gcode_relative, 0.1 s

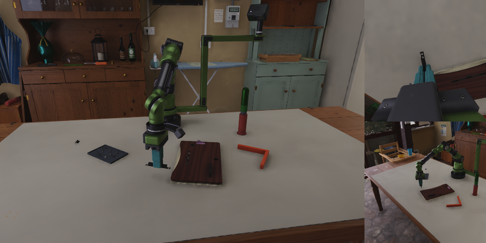R 496 -67 56, 0 -1 -100, -91 41 -1, 6. Camera 1257 -93 507, -92 14 -36, 15 99 0

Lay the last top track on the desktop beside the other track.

G91 G1 X-0.4 Y6.0 Z0.5 A0.0 B-0.1 C-3.9 S4.1
